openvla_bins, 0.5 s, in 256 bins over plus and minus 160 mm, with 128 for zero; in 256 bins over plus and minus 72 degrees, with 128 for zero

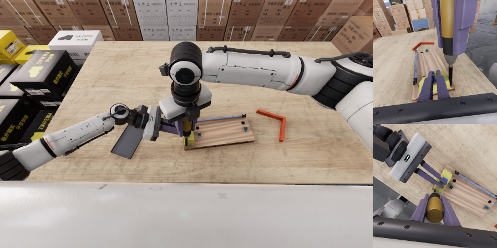R -1 19 501, 0 51 86, 87 -42 25, 34. L 2 28 599, 91 23 35, -2 86 -52, 10. Base. Camera 602, 0 -52 -85

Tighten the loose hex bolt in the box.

128 128 127 128 128 128 48 128 128 128 128 128 128 20 128 128 128
